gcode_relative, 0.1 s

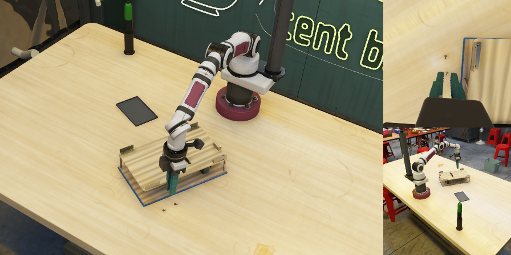R 561 57 83, 6 -2 -100, -53 -85 -1, 12. Camera 1498 624 1301, -66 -36 -66, -52 85 5

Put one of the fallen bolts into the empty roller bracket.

G91 G1 X-4.2 Y1.0 Z-13.1 A0.9 B0.5 C-2.7 S12.0
